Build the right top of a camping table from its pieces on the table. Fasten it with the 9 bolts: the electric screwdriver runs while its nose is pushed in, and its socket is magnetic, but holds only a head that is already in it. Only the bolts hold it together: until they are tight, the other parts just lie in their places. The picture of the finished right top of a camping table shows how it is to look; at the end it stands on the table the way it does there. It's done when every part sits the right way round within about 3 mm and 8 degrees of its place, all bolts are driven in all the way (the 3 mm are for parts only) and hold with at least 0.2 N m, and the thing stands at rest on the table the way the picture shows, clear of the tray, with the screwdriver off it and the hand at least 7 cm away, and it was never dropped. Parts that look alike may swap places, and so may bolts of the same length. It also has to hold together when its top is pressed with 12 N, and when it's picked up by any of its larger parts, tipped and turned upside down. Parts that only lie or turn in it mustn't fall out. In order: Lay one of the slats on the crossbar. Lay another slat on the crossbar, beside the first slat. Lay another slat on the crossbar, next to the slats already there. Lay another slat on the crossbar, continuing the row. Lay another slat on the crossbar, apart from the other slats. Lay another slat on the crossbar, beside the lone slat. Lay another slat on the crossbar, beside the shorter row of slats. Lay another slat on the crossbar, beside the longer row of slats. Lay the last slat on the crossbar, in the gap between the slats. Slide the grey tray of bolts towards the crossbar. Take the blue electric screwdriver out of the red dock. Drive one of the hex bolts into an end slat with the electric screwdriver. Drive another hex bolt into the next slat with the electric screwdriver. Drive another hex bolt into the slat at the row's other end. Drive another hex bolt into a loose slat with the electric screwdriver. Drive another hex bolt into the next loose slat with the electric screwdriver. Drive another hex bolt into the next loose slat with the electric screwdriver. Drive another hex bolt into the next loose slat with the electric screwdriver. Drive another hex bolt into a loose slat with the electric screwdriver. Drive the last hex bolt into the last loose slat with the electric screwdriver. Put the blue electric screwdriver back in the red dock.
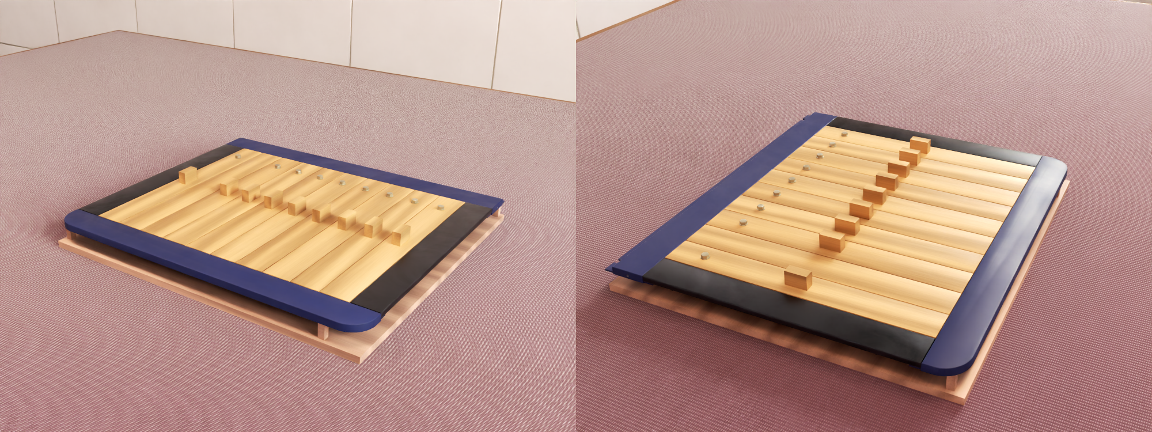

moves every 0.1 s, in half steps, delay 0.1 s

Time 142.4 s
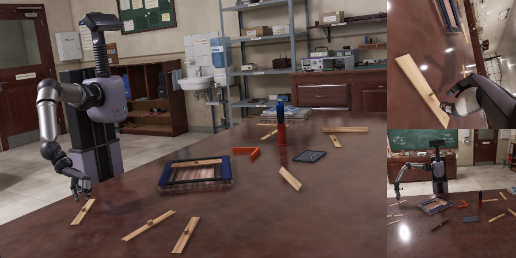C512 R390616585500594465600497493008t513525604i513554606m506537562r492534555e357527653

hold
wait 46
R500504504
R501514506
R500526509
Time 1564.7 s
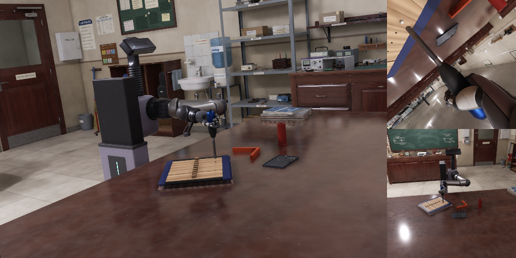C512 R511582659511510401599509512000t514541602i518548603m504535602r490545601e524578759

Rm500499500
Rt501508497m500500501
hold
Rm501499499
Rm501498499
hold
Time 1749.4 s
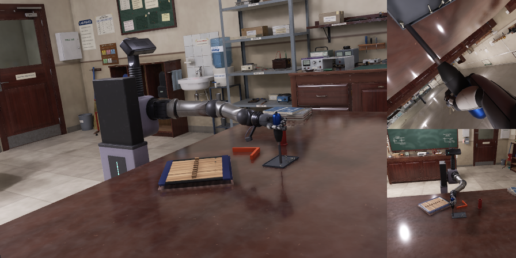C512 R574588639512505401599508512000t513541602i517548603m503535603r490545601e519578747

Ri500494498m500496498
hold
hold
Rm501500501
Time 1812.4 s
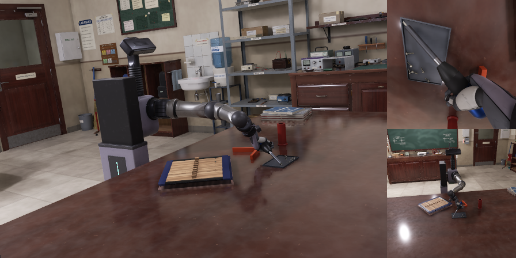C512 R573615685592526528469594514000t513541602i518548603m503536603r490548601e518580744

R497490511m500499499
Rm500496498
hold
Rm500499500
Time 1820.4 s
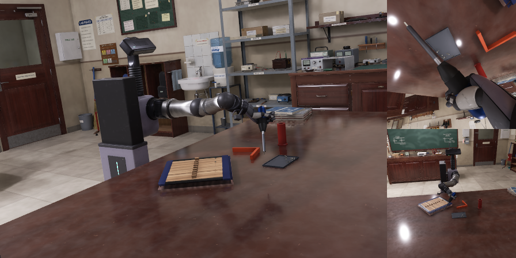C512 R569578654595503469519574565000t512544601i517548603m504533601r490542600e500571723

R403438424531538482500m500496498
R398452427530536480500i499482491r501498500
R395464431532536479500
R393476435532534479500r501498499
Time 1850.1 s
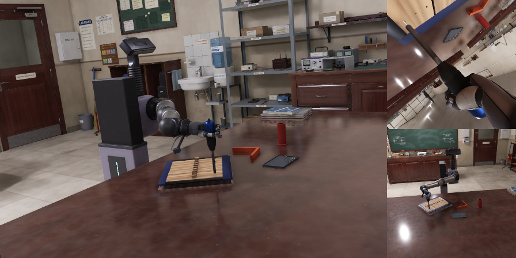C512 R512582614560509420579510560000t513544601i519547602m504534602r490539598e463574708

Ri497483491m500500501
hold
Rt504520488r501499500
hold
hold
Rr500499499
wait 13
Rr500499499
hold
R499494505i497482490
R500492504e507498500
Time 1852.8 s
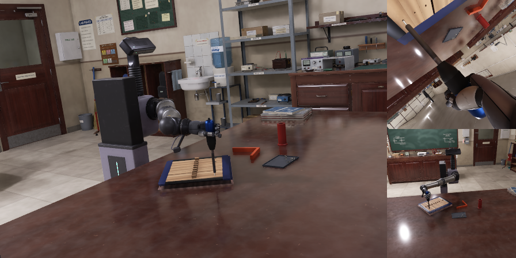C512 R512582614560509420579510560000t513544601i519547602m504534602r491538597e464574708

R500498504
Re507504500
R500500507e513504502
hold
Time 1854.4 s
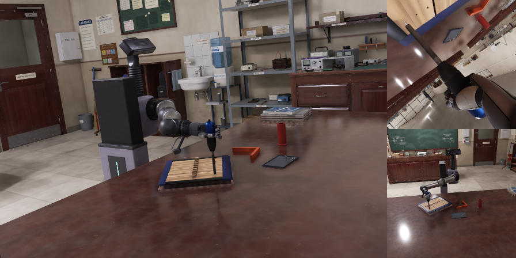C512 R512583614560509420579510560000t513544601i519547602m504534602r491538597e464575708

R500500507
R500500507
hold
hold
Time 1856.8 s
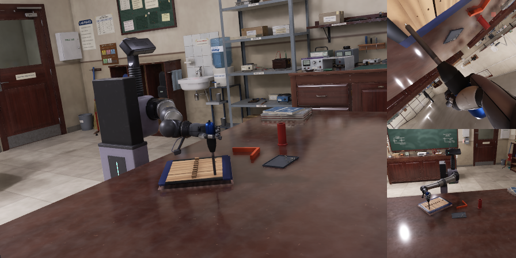C512 R512584614560509420579510560000t513544601i518547602m504534602r491538597e466575708

hold
Rr501498499
R500502504
hold
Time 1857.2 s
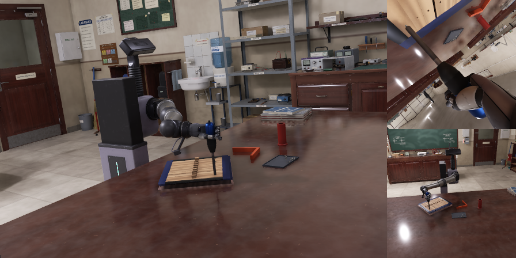C512 R512584615560509420579510560000t513544601i518547602m504534602r491536597e466575708

Rr500501500
R501504502
R499502503r500501501
R499502503
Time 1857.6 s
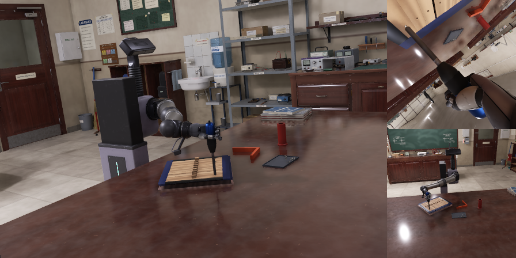C512 R512585615560509420579510560000t513544601i518547602m504534602r491537596e467575708

hold
Rr500499499
R499504503
hold
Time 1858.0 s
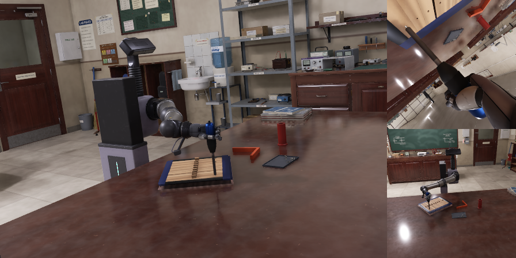C512 R512585615560510420579510560000t513544601i518547602m504534602r491538597e467575708

R499502503
hold
R501502502
hold
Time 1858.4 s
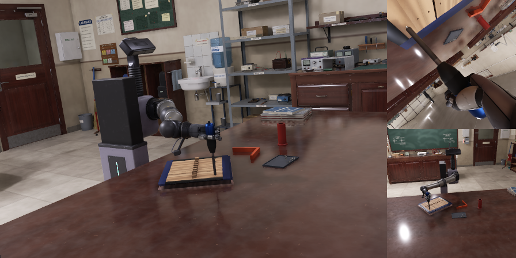C512 R511585615560510420579510560000t513544601i518547602m504534602r491537596e467575708

hold
hold
R500502504
hold
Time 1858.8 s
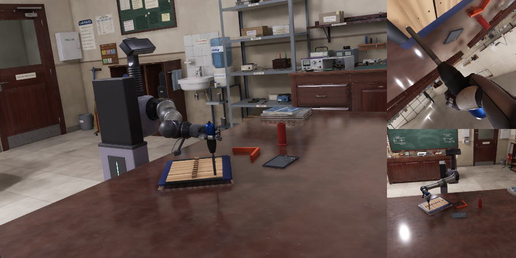C512 R512585615560510420579510560000t513544601i518547602m504534602r491537596e466576708

R500504504
hold
R499502503
hold
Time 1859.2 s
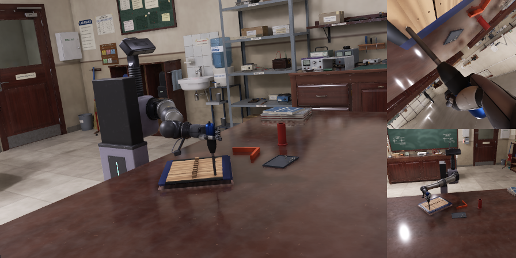C512 R512585615560510420579510560000t513544601i518547602m504534602r491537597e467576708

Rm500499500
R501502502
hold
Rm500500501
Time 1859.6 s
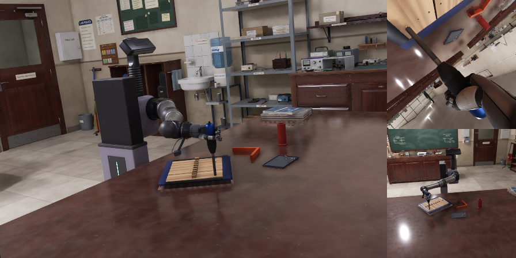C512 R512585615560510420579510560000t513544601i518547602m504533602r491537597e467576708

R499502503
hold
R499504503
hold
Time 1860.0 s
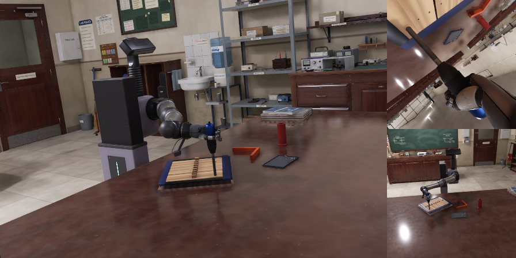C512 R512585615560510420579510560000t513544601i518547602m504533602r491537597e467576708

R499502503
hold
hold
R501502502
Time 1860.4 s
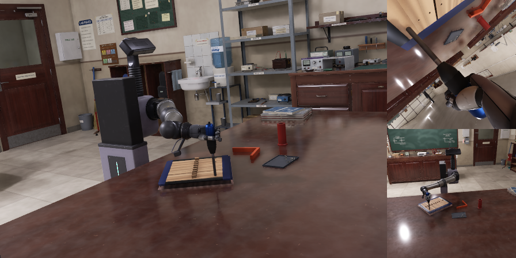C512 R512586615560510420579509560000t513544601i518547602m504533602r491537597e467576708

hold
R499504503
hold
hold
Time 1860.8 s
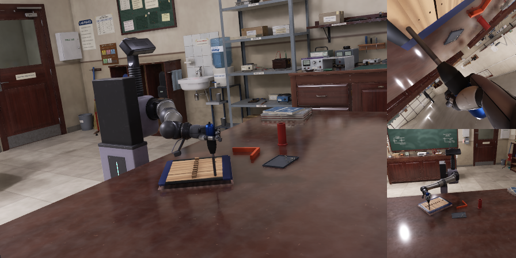C512 R512586615560510420579509560000t513544601i518547602m504533602r491537597e466576708

hold
hold
hold
Re504486500
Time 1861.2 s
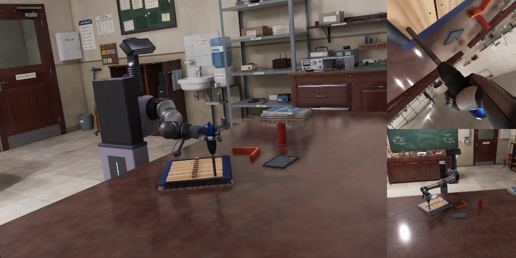C512 R512586615560510420579509560000t513544601i518547602m504533602r491537597e467576708

Re504486500
hold
hold
hold
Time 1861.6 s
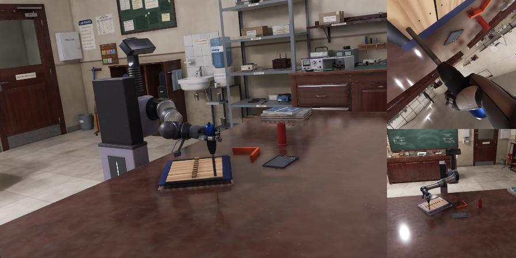C512 R511586615560510421579510561000t513544601i518547602m504533602r491537597e466576708

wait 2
R501504502
hold
R499502503
hold
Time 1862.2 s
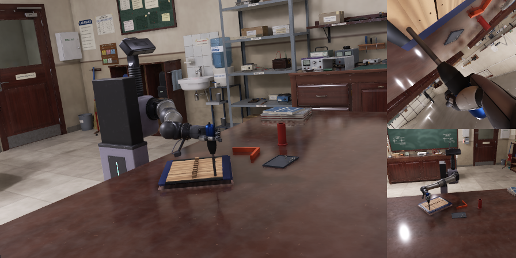C512 R512586615560510420579510560000t513544601i518547602m504533602r491537597e466576708

hold
R502502503t506521488
hold
hold
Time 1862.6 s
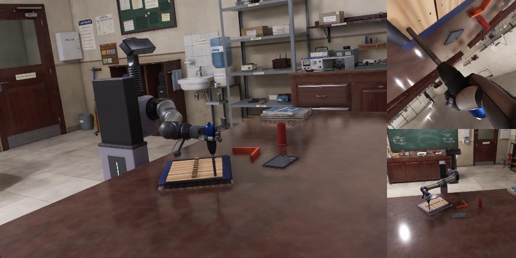C512 R512586615560510420579509560000t513544601i518547602m504533602r491537597e467576708

hold
hold
Rr500501500
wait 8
Rm500499500
hold
Rt505517491i498483491m500502502
Rt505511495i498487493m499505503r500501501
Rt503505498i499493497r499503502
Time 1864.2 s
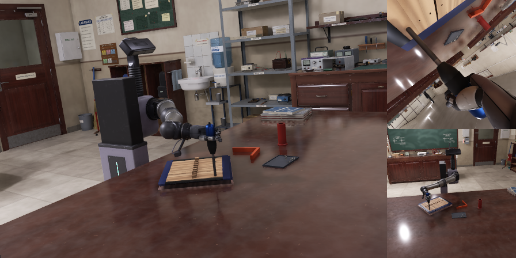C512 R512586615560510420579510560000t513544601i519547602m504533602r491538597e467576708

Rt502501500i500496499r499506503
Rt501500501i502497500m499506504r499506503
Rt501499501i500500501m500504502r499506503
R499502503t500498502i500501501
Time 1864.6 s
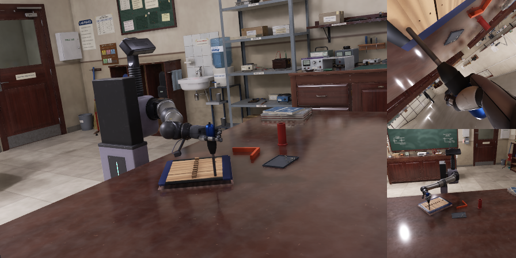C512 R512586615560510420579510560000t513541602i518549604m503537605r490544600e467576708

R499504503t500498501i500502501m500501500r500503501
Rt499498501
Ri500501500
Rr500501501
Rt499499501
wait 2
Rr500499500
hold
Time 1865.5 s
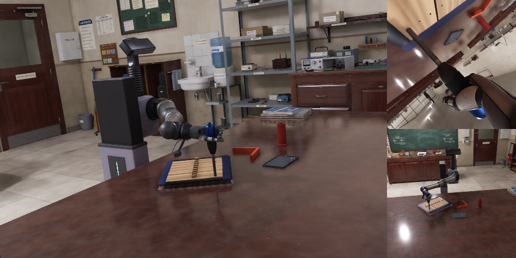C512 R512586615560510420579510560000t513535605i518554605m503539605r490548602e467576708

hold
Rt500505498i500498500r500499499
Rt502518492i499491498m501496498r500497499
R501500502t504530482i499483493m501492495r500496498
Rt505532478i499480491m501488493r500496498
Rt503527482m501489493r500496499
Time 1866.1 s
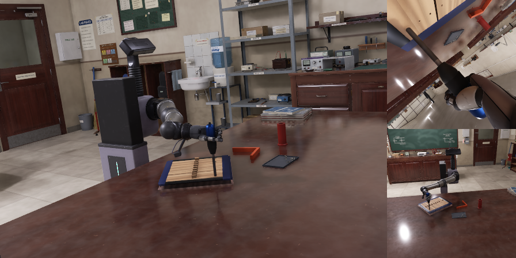C512 R512586615560510420579510560000t514544601i517550604m504537604r490545601e467576708

Rt503523485i499481491
Rt503521487m501495497
Rt504521486r501498499
Rm500496498r501497499
hold
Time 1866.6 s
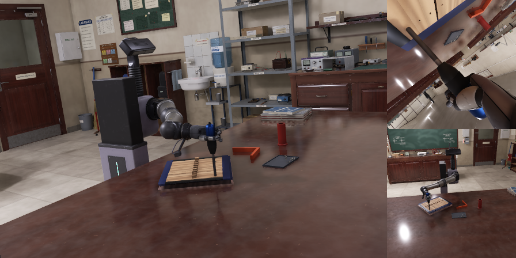C512 R512586615560510420579510560000t513546599i518549603m504533601r490541600e467576708

Rt504521487r500499500
hold
Rr500499500
hold
Rt503521487r500498499
R499500503t502516491i498484493m500498500
R499494503t502513494i498486494m500499501r500499500
R499488503t502510495i500487494m500500501r500501500
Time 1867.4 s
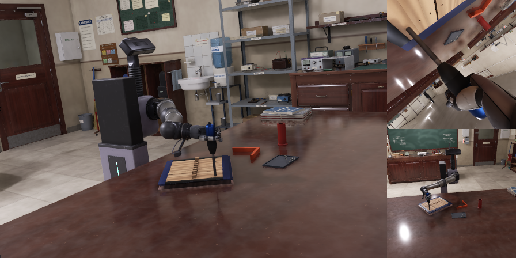C512 R512586615560510420579510560000t513545600i517549604m504533601r490540600e467576708

R499482503t501509496m500502501
R499476503t501508497i501487495
R499468505t500507498i499489496
R497468506t500506498i498490496m500501501r500501500
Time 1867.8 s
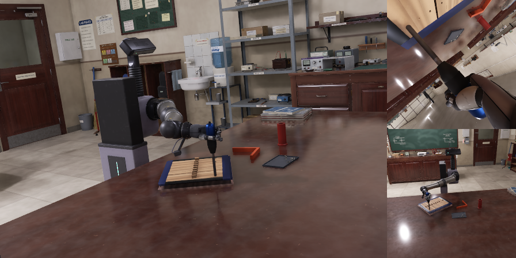C512 R512585614560509420579510560000t514544600i519549604m504534602r490541600e466575708

hold
Ri499490496
R499494505t499506498m500502502
hold
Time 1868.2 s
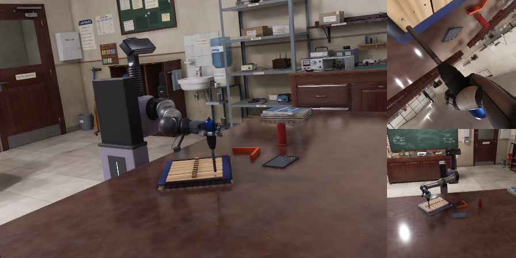C512 R512581614560509420579510560000t514543601i517550604m504534602r490542600e465574708

hold
hold
Rt499506498
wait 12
Rm499502502r500499499
Rt498506498
hold
Rt499506498r500501500
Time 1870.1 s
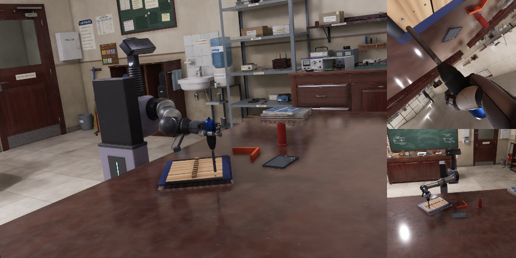C512 R512581614560509420579510560000t513542601i518549604m503536604r490541599e465574708

hold
hold
Rr500504502
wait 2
Rm500500499
hold
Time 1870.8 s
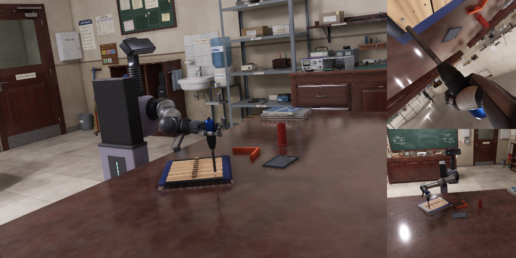C512 R512581614560509420579510560000t513542602i518549604m503536604r490545601e465574708

hold
Rm500500501
hold
hold
Rm500499500
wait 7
Rm501499499
hold
hold
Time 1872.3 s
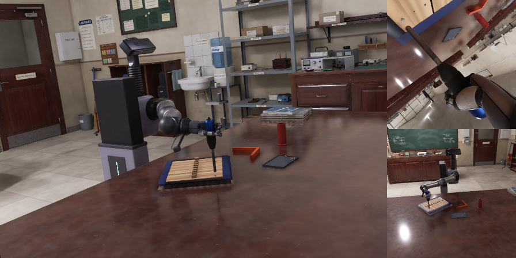C512 R512581614560509420579510560000t513542602i518549604m503536604r490546601e465574708

hold
Rm500498499
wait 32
Ri500491496
hold
Rt499507497
Ri499492497m500497499
hold
hold
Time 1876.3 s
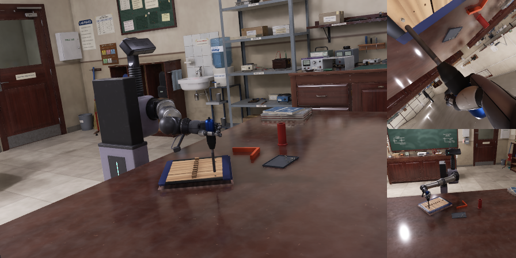C512 R512581614560509420579510560000t513542601i519549603m504536603r490546601e465574708

Rm500498499
hold
Rm501499499
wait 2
Rm500497499
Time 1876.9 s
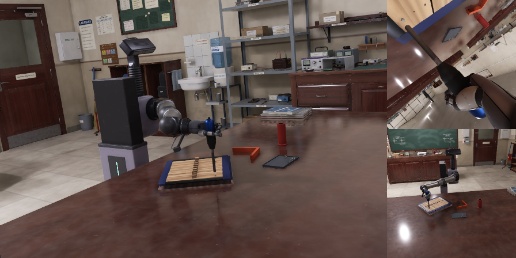C512 R512581614560509420579510560000t513542601i518549603m504536603r490546601e465574708

Rm500496498
hold
Rm500498499
hold
hold
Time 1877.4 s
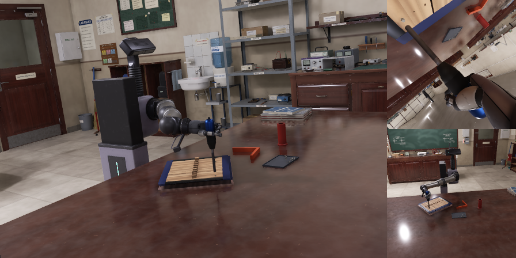C512 R512581614560509420579510560000t513542601i518549603m503535603r490546601e465574708

Rm501499500
hold
Rm501499499
Rm500497498
Rm500496497
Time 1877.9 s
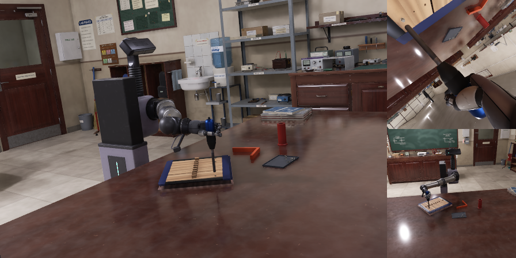C512 R512581614560509420579510560000t514542601i518549603m504536604r490546601e465574708

hold
Rm501499500
hold
Rt500506498
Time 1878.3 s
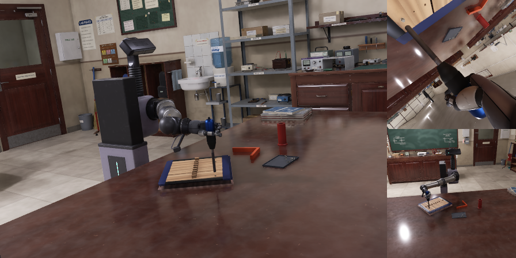C512 R512581614560509420579510560000t513542601i518549603m503535603r490546601e465574708

Rm500496498
Rm500496497
Rt499507497
Rm500499499
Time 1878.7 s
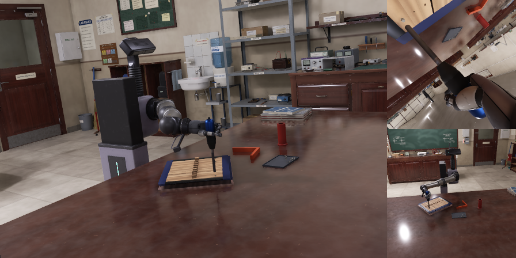C512 R512581614560509420579510560000t513542602i518549603m504535603r490546601e465574708

hold
Ri499491496
hold
hold
Ri499492497
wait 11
Rt501507498
hold
hold
hold
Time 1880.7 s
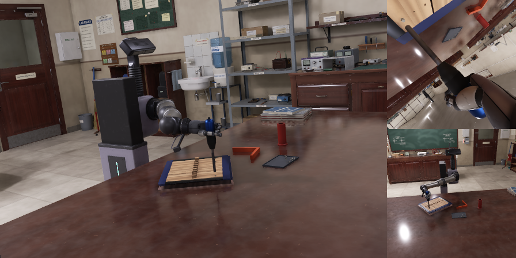C512 R512581614560509420579510560000t513542602i518548603m503535603r490546601e465574708

hold
Rt500508497
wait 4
Rm501499500
hold
hold
Rm500497498
hold
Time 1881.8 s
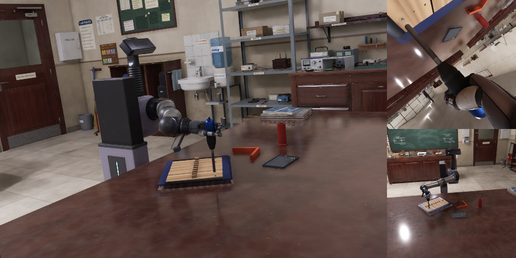C512 R512581614560509420579510560000t514541602i518549603m504536603r490546601e465574708

hold
Rm501499500
hold
hold
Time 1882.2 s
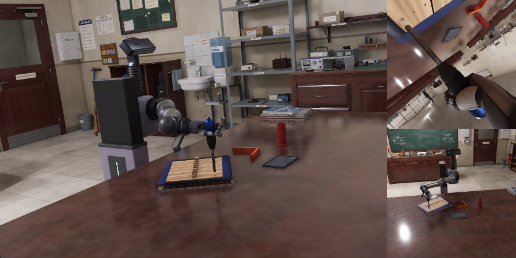C512 R512581614560509420579510560000t513541602i518548603m504536603r490546601e465574708

Rm500497498
Rm500496498
hold
Rm500498499
hold
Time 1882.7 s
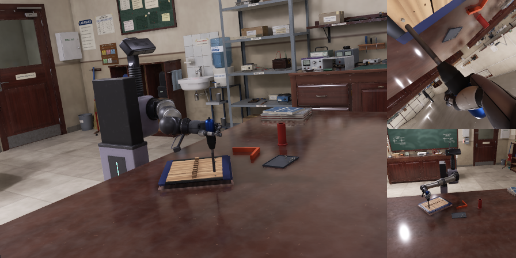C512 R512581614560509420579510560000t514541602i518548603m504535603r490546601e465574708

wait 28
Rm500499500
hold
hold
hold
hold
hold
Rm501498499
hold
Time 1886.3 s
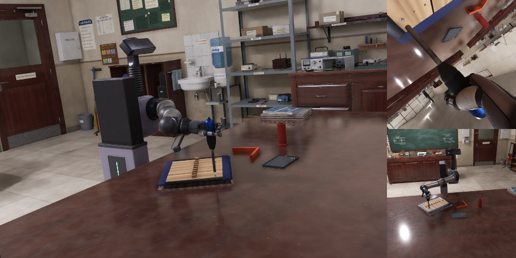C512 R512581614560509420579510560000t513541602i518548603m503536603r490546601e465574708

hold
hold
Rm500497498
hold
hold
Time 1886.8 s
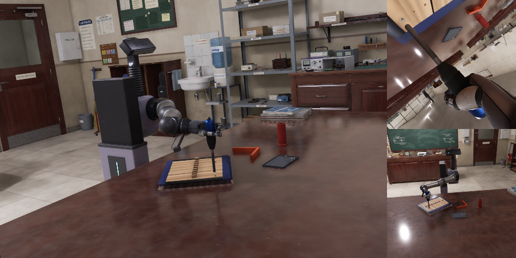C512 R512581614560509420579510560000t514541602i518548603m504535603r490546601e465574708

Rm500498499
hold
Rm500499500
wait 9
Rm501498499
hold
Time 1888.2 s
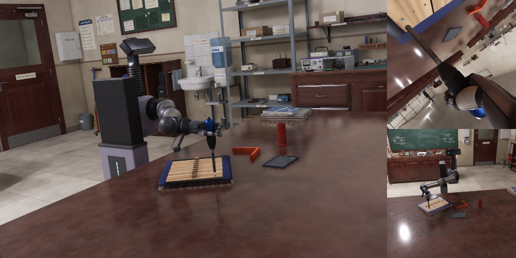C512 R512581614560509420579510560000t513541602i518548603m503536603r490546601e465574708

hold
Rm500497498
hold
hold
